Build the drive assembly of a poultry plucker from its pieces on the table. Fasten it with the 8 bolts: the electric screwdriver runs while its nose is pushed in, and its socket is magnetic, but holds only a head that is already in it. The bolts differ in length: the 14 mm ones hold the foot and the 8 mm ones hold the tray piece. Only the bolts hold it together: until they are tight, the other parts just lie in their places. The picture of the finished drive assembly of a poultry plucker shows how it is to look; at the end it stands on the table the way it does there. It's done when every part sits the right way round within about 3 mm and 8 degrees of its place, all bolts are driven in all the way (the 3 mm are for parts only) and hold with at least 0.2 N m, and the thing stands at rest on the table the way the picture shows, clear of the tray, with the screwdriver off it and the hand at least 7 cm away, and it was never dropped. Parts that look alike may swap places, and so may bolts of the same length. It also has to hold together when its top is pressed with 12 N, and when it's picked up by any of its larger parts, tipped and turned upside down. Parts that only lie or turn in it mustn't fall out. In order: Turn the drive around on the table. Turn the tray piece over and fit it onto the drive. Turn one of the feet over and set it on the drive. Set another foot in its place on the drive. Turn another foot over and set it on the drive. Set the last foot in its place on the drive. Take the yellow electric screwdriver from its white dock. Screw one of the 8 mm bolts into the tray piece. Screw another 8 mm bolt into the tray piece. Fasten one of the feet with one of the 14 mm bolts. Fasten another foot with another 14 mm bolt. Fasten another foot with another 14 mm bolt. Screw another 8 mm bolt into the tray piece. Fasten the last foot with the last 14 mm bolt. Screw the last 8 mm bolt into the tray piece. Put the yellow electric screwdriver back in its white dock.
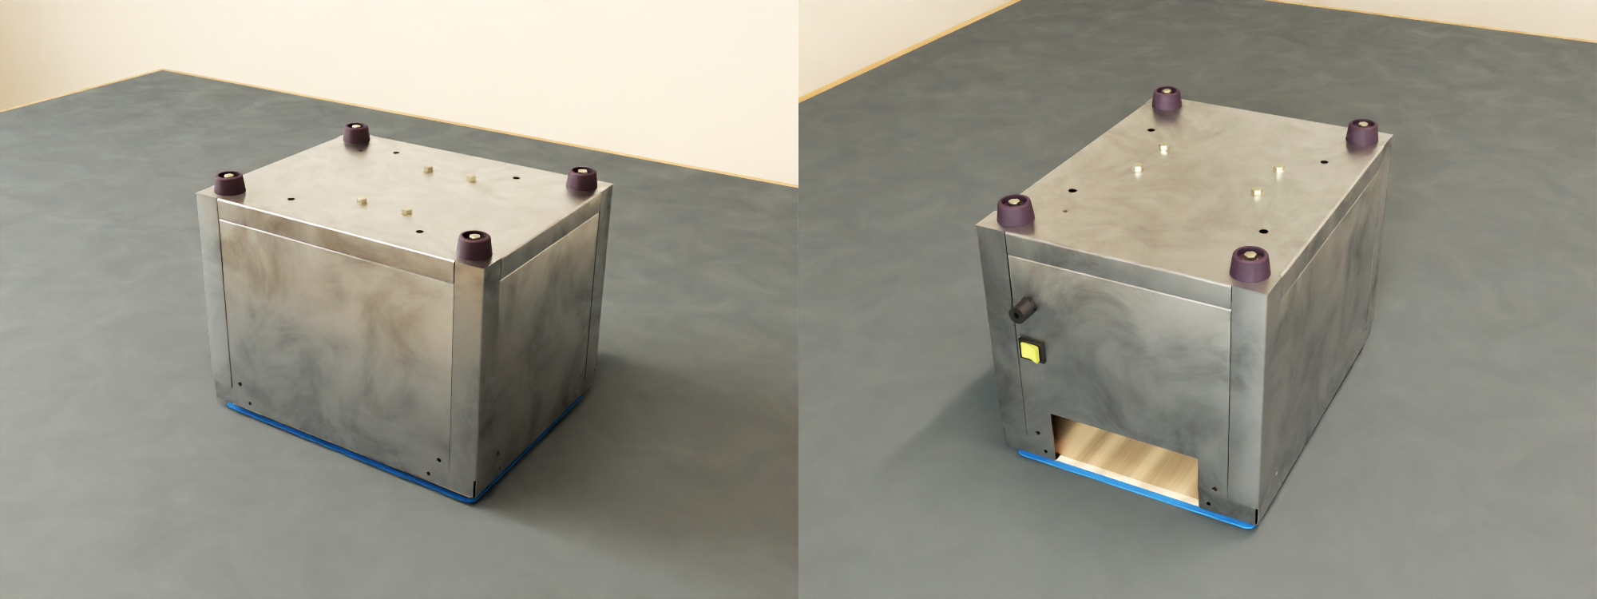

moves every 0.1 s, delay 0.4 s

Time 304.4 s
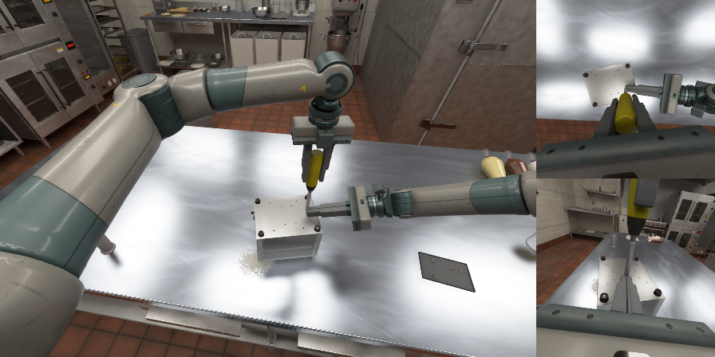C544 R528643361407533515516500599000e629561303 L527607361500600501598500519032e444549348

hold
hold
Re499505500
L499499498500504499500
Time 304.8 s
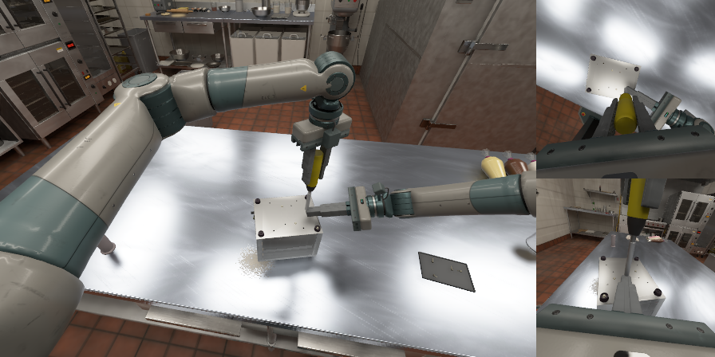C544 R528643361407533515516500599000e629561303 L527607361500600500587500549032e444549348

L499499498500516499500
L499498498500527499500
L499498499500535499500
L499498499500538499500
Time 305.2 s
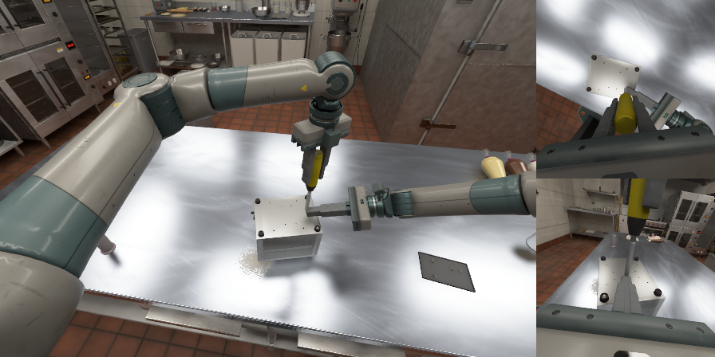C544 R528643361407533515516501599000e629562302 L527608361500600500587500549032e444549348

L499498499500539500500
L499498499500534500500
L499498499500523499500
hold
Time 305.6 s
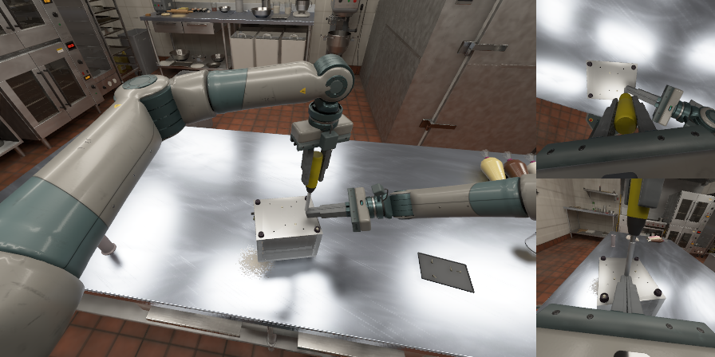C544 R528644361407533515516500599001e629563302 L527609361500600501598500522032e443550348

hold
hold
hold
hold
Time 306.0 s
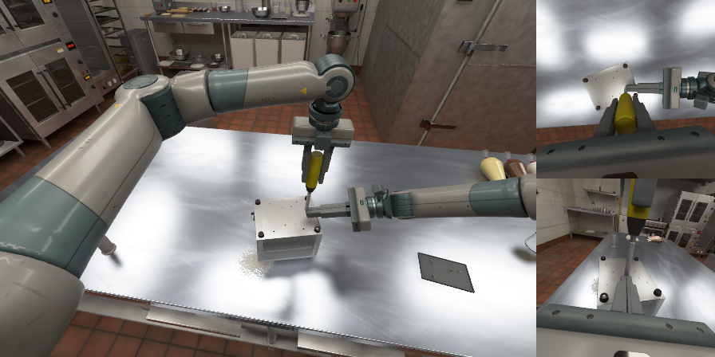C544 R528644361407533515516500599001e629563302 L527608361500600500599500487032e444550348

hold
R499499499500500500514
R498499499500500500507
hold
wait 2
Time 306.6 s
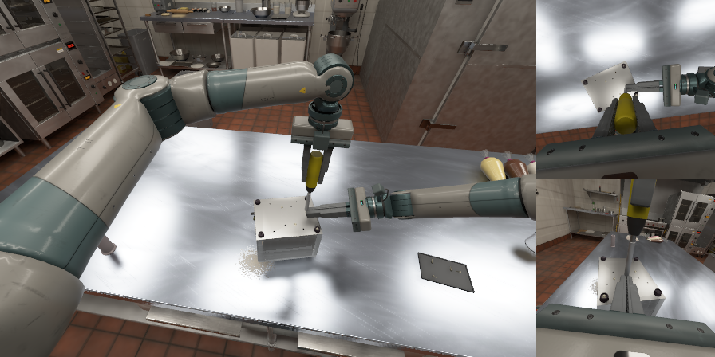C544 R528644361407533515516500599002e629563302 L527608361500600500599500485032e443550348

hold
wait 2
L498497499
L497497499
L495497500
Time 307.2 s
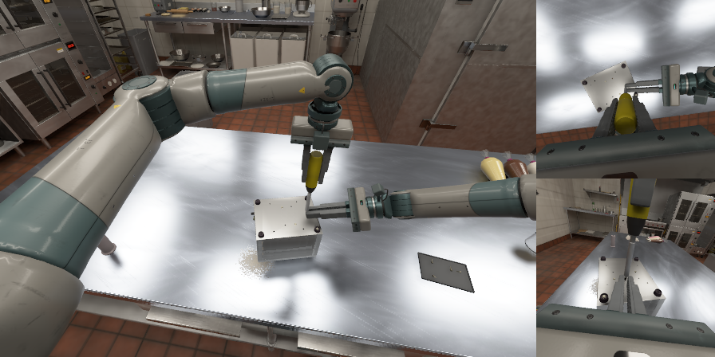C544 R527644361407533515516501599007e629563302 L527608361501600500599499485032e443550348

L493496502
R499499499501500500505 L492496508
L492496516
R499499499500500500503 L494497525
L498497534
L503498537
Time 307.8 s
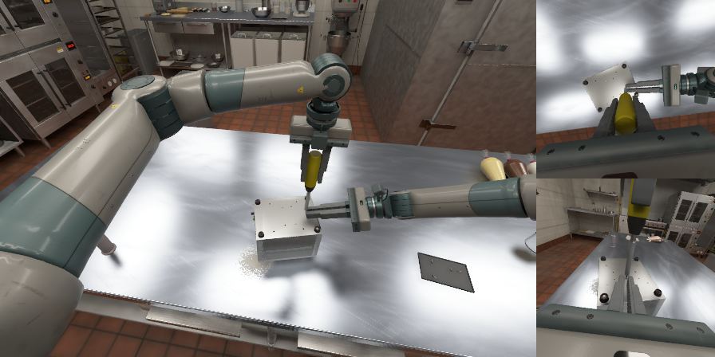C544 R527644361407533515516501599011e629563302 L526608361501600500599499485032e442550348

L509500537
L513503530
L514505522
L513507512
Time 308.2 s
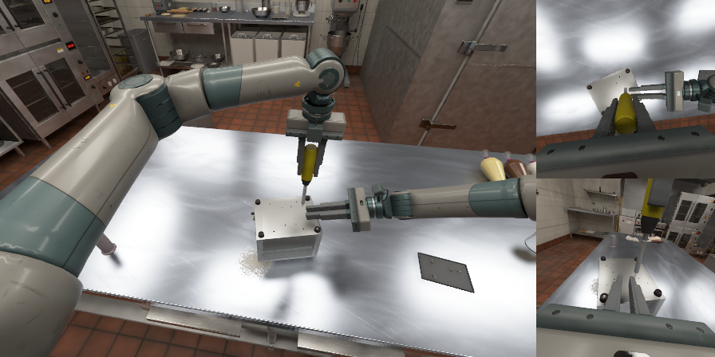C544 R528644361407533515516500599015e629563302 L525608370501600500599499485032e444550348

L510508506
L506508501
R499499499 L502506500
L500504499
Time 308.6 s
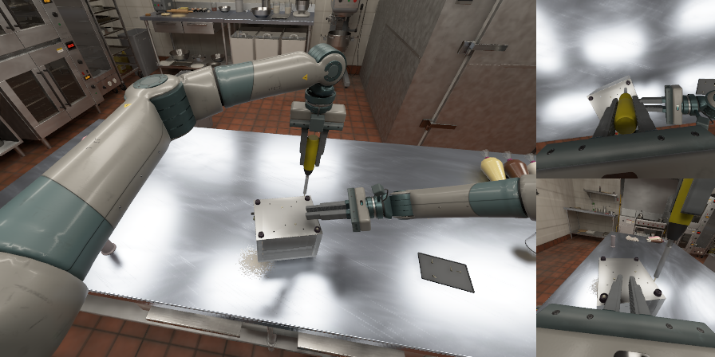C544 R527644360407533515516500599015e629563302 L529609380500600500599500486032e451550347

L499502499
hold
hold
hold
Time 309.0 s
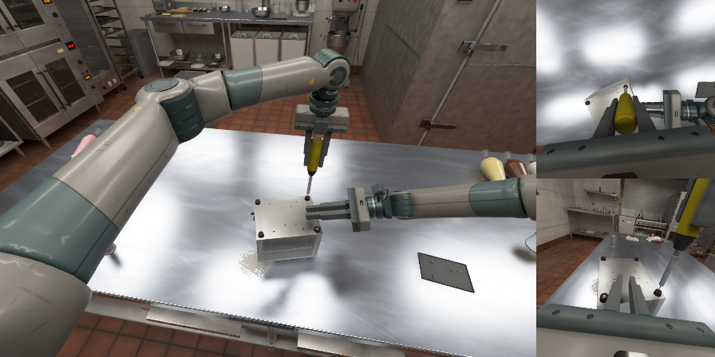C544 R527644361407533515516500599015e629563302 L531612381501600500599499485032e453552347

hold
hold
hold
hold
hold
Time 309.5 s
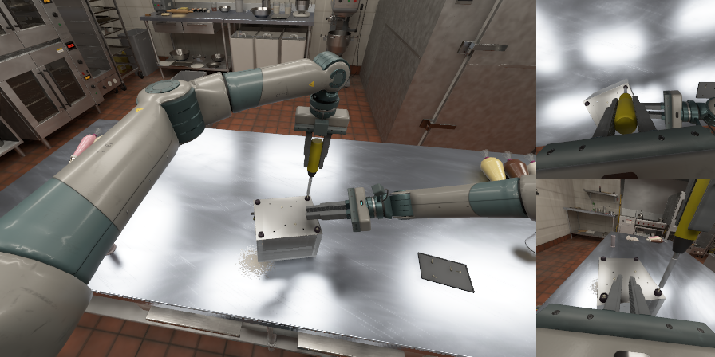C544 R528644361407533515516500599015e629563302 L531613381501600500599499485032e453552347

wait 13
L499499499
hold
L498500499
L498500499
L498500498
L499500498
hold
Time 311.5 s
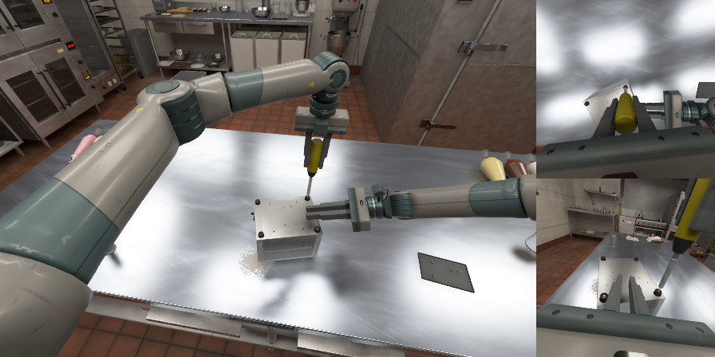C544 R528644361407533515516500599015e629563302 L531613381501600500599499485032e453552347

L499500499
L499500499
L498501499
L499501499
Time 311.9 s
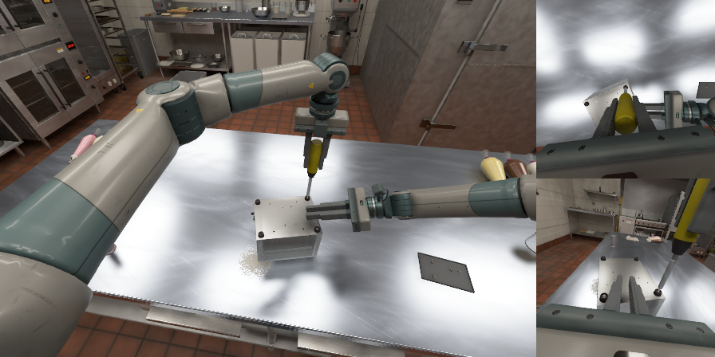C544 R528644361407533515516500599015e629563302 L531614381501600500599499485032e453552347

L499501499
L499501499
L499501499
hold
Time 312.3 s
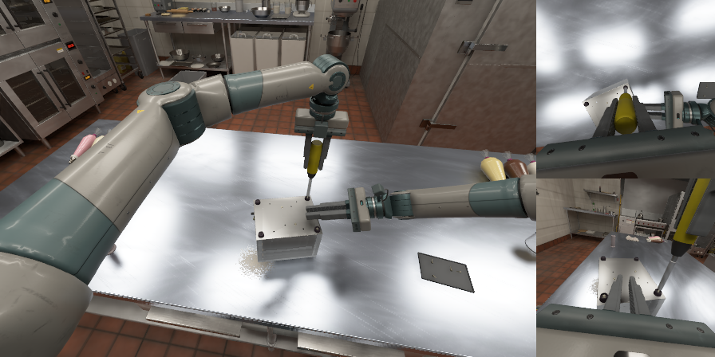C544 R528644361407533515516500599015e629563302 L531615381501600500599499485032e453553347

L499498499
hold
hold
hold
